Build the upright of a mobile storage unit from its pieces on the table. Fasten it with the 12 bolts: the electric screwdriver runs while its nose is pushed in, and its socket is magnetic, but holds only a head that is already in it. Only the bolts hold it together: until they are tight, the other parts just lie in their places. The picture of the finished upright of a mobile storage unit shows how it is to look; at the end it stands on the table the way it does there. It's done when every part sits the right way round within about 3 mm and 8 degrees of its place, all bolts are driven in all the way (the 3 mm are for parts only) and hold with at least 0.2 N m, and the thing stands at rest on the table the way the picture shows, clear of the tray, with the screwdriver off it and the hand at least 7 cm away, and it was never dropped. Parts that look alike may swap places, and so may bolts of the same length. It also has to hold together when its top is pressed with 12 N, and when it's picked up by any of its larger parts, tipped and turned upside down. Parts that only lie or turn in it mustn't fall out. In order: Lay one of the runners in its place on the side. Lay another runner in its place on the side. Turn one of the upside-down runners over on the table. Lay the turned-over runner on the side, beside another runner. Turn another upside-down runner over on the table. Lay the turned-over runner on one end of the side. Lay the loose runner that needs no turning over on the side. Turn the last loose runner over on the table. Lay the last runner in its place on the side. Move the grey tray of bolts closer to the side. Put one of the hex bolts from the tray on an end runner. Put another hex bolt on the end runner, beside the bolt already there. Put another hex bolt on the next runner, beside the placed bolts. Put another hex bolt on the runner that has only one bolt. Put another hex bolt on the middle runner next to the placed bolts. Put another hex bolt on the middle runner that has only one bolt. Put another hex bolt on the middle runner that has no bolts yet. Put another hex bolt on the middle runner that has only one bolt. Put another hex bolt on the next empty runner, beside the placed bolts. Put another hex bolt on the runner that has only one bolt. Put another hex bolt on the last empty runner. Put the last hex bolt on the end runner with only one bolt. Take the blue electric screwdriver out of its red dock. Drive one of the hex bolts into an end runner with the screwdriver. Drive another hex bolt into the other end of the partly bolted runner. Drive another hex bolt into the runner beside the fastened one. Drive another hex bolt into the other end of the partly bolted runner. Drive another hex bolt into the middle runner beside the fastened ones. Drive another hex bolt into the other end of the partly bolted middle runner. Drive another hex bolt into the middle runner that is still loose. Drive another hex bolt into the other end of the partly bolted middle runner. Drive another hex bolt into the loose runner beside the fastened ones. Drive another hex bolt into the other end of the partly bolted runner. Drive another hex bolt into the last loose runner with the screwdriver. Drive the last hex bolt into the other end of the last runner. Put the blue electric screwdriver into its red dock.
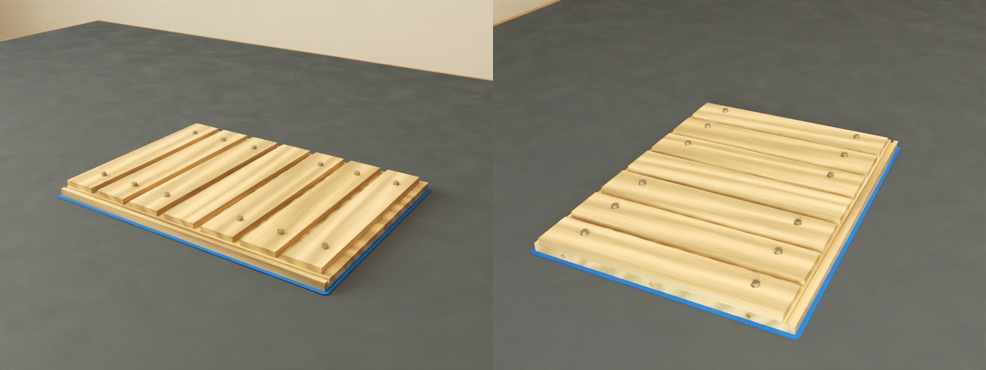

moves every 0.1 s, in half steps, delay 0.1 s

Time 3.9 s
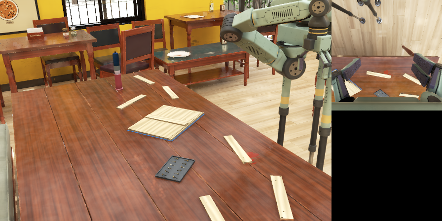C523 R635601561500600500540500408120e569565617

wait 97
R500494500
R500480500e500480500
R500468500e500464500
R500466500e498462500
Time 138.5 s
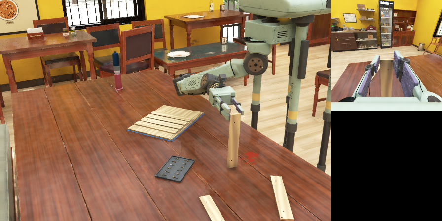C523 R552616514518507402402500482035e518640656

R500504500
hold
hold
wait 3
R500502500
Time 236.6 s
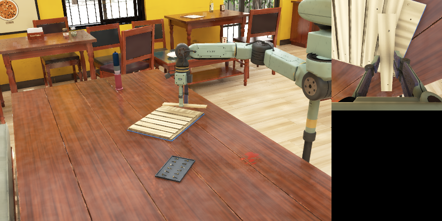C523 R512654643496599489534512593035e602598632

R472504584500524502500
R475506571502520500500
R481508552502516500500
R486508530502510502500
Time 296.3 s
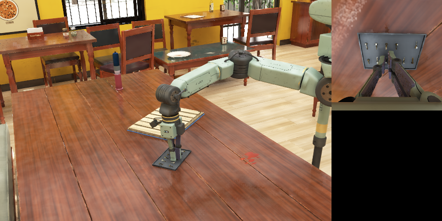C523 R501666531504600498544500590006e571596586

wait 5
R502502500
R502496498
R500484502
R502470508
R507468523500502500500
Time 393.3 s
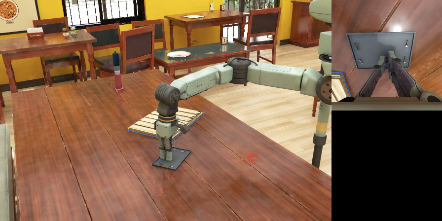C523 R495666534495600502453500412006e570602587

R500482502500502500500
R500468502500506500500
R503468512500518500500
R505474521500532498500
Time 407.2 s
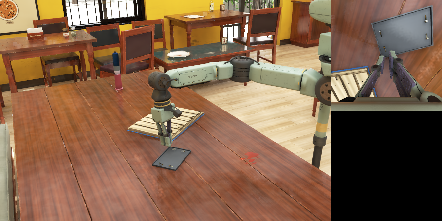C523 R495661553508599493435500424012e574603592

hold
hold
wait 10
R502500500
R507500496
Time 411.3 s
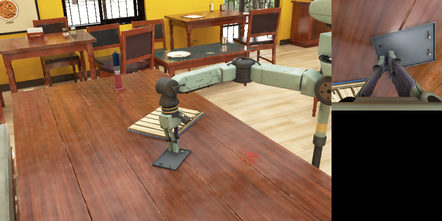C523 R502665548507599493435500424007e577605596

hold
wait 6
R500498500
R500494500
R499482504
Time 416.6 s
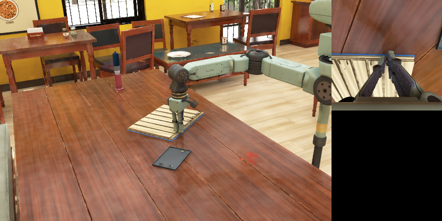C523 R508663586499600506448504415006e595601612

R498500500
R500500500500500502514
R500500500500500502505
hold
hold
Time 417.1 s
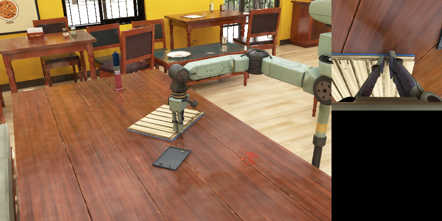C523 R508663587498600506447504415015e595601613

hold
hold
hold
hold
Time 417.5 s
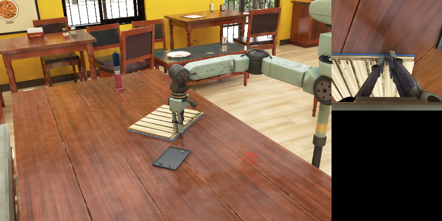C523 R508663586498600506447504415011e595601613

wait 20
R500500500
R500498500
R500494500
R500490498
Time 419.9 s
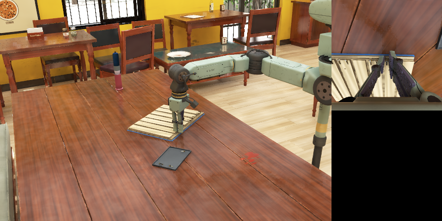C523 R508662586498600506447504415011e595601612

R499486494
R496484480498502498500
R495486462495504495500
R495490440494504493500
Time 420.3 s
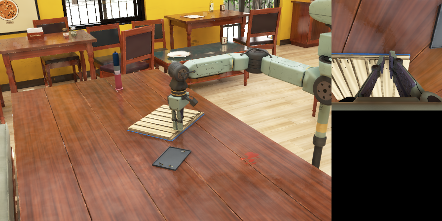C523 R508659582499600504446503416012e593600611

R491496422492504494500
R488500412490506492500
R490504410490508492500
R493504415492506492500
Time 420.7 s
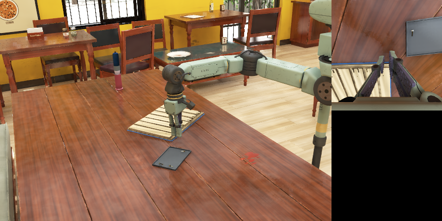C523 R505659564505600498443501418012e584601604

R494506419492506492500
R496510437493506495500
R497510458495504497500
R497510476
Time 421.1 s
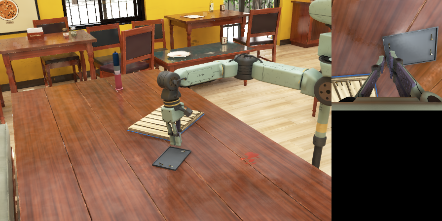C523 R505661551509599493440500420012e579602598

R498508492498500498500
hold
R500500500
hold
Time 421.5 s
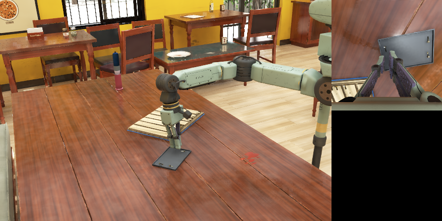C523 R504662549510599492439500420012e578603597

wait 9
R502500500
R507500496
R515502493500502500500
R522502487500504500500
R527502486500504500500
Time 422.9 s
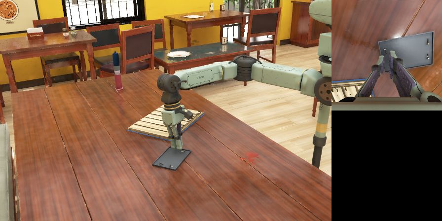C523 R506662547510599492439500421012e579603598

R527502486500504500500
R522504489
R511506495
R503508497
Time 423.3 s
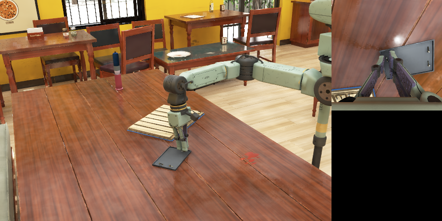C523 R512663545510599492437500422012e581604600

R500508498
R500508498
R499506496
R497504495
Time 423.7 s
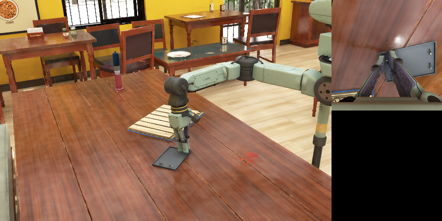C523 R512664544510599492437500422012e581605600

R497504495
hold
R500504500
R500504500
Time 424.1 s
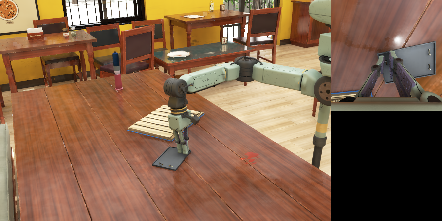C523 R511665543510599492437500422011e580605600

R500504500
hold
hold
hold
R500504500500500500489
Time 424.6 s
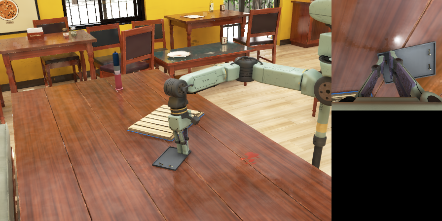C523 R511665543510599492437500422011e580605600

hold
hold
hold
R500502502
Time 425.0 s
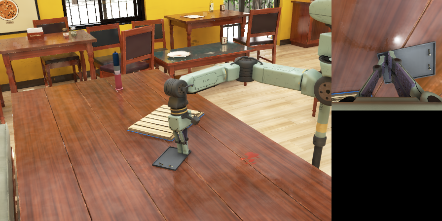C523 R511665543509599492437499422006e580605600

hold
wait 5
R500498500
R500494500
R498482502
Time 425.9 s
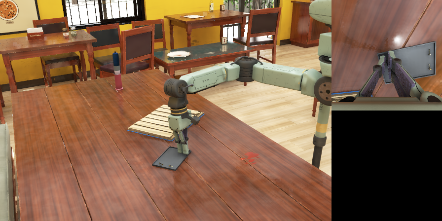C523 R511665544510599492437500422006e580605600

R497470507
R494468526502498502500
R491474549505494505500
R490484572508492506500
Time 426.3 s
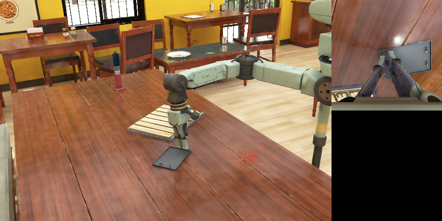C523 R510659548509599493438500422006e582601601

R489496589510492506500
R488500599510490506500
R486498600510490508500
R487500589508492506500
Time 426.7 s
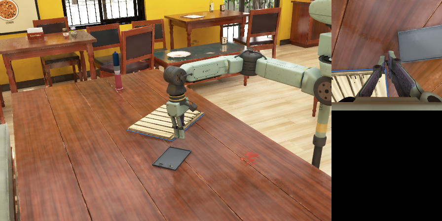C523 R508658567504600500443502418006e588599607

R490506574508492506500
R493512549507494505500
R496510526
R500508508
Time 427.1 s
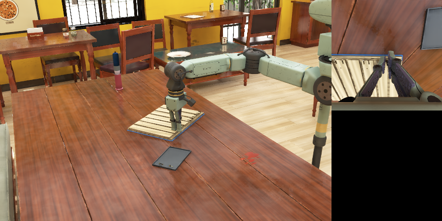C523 R506659581500600505448504415006e591599609

R500504502
hold
hold
hold
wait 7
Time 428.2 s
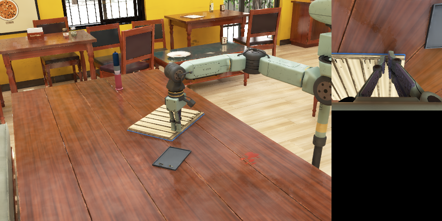C523 R506660581500600505447504415006e591600609

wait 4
R500506500
R500512498
R500512498
R498508500
R498504500
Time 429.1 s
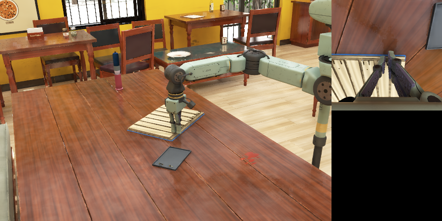C523 R506662581500600505447504415006e590601609

R498504500
hold
R498502502
R497500503
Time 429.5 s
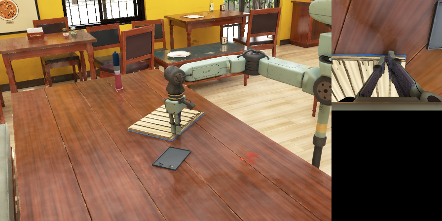C523 R505663581500600505447504415006e590601609

hold
R498500500
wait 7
R498500500500500502515
R498500500500500502505
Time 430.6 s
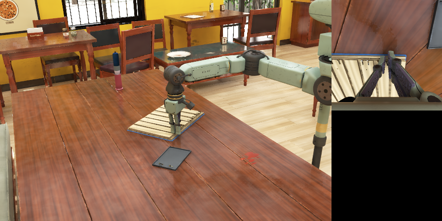C523 R505663582500600505447504415006e590601609

hold
hold
hold
hold
hold
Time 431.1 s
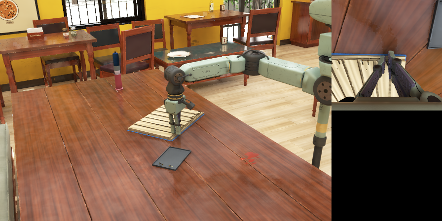C523 R505663582500600505447504415011e590601609

hold
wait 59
R500498500
R500492500
R500486498500504500500
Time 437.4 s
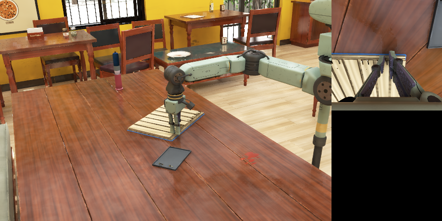C523 R505662582500600505447504415011e590601609

R500484492500512498500
R500484484498522498500
R501486475498534500500
R501492467498548500500e488502491
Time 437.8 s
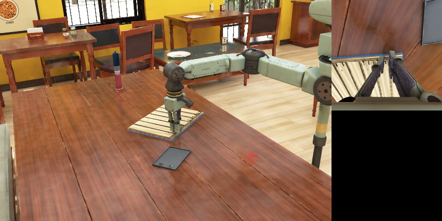C523 R505659579501600504437504422011e589599608

R499498459498558498500
R499502459498562498500
R499500459498562498500
R499500457498562500500
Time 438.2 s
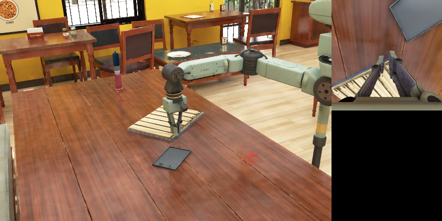C523 R505658570503600501408503462011e586599605

R499500457498564500500
R499500457496564501500
R499500457496562501500
R499500457498564500500
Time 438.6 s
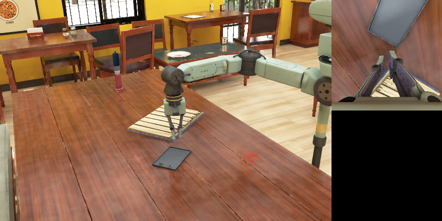C523 R504658560502600498400502509011e584599603

R499502457498564500500
R498502455497564503500
R498502453497564503500
R499500457498562502500e490502490
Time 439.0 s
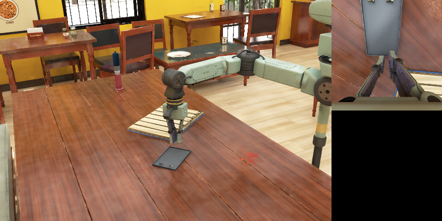C523 R504659550499600496416502554011e581598600

R499500457498564502500
R499500457498564502500
R499502457498564502500
R500500457498564502500
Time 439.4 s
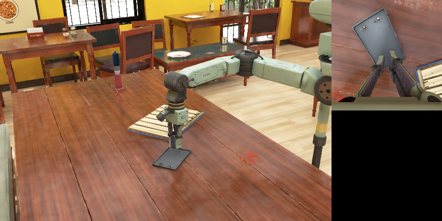C523 R504659541495600496451501587011e579598598

R502500456500564502500
R499500459500564502500
R499500457500564502500
R499500461500562502500
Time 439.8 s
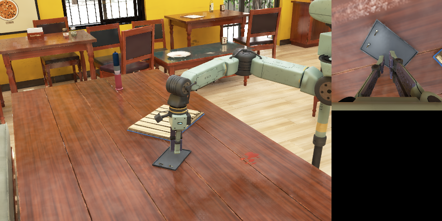C523 R504659532493600499497501600011e575595593

R500500457501564504500
R499500459501564504500
R499500459500564502500
R499504461502560502500
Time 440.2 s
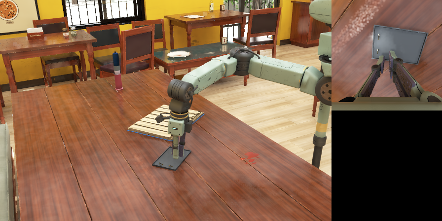C523 R504659523491600503544501590011e571593586

R500506465502552502500
R500508473500542502500
R498510484500528500500e490510484
R500510490500514500500
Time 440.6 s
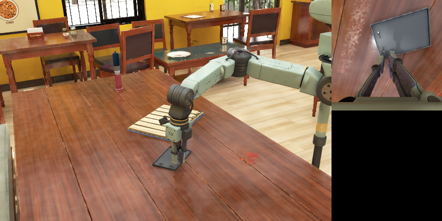C523 R504660517492599507569500573011e568592581

R499508496500506500500
R500504498
hold
hold
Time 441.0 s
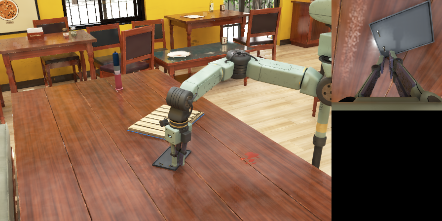C523 R503662516493599507572500570011e567594579

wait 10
R498500502
R492500508
R484502512
R477502516
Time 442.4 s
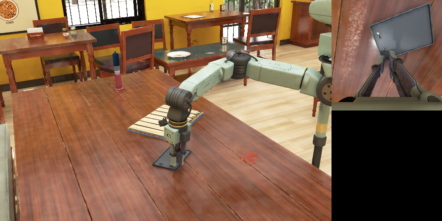C523 R502662517493599507572500570011e567594579

R475502516
R477504516
R482506512
R491506506
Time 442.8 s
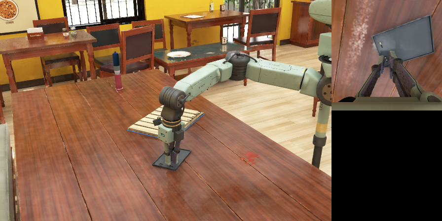C523 R497663521493599507572500570011e566595578

R496506501
R500506498
R500508500
R503506503
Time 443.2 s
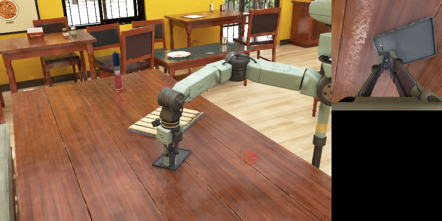C523 R496664521493599507572500570011e566596578

R504504507
R504504507
R503504503
hold
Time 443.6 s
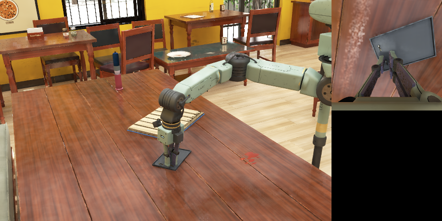C523 R497665522492599507572500570011e567596579

R500502500
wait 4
R500502500500500500489
hold
hold
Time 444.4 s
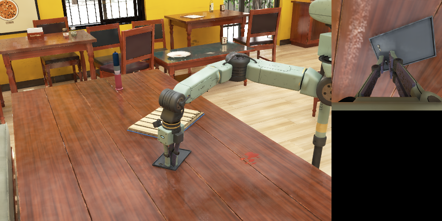C523 R497665522493599507572500570008e567596579

hold
hold
hold
hold
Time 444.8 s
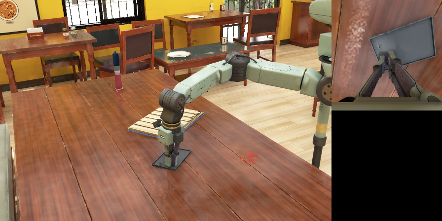C523 R497665522493599507572500570006e567596579

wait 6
R500500500
R500494500
R498486502
R499474504500496500500
R502468508500486500500
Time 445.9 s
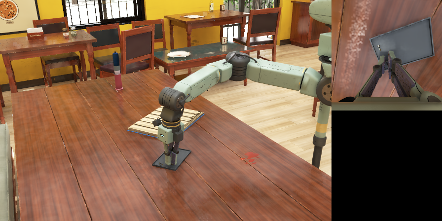C523 R497662522492599507571500571006e567595580

R503474514500472500500
R503484524498458498500
R503490530498448498500
R504496534498442498500
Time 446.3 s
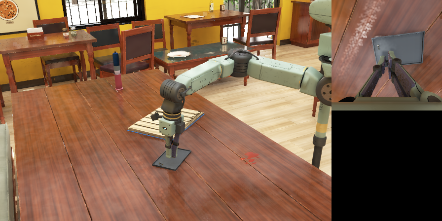C523 R498658527491600504547501588006e570593585

R504500534499438496500
R504500534499438496500
R501500533499440496500
R501500533500440498500
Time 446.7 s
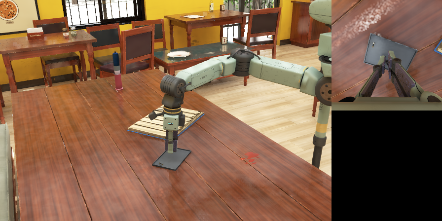C523 R498658534493600499503501600006e574595591

R502500534500440498500
R504500534499438496500
R504500534499438496500
R504500534502438498500
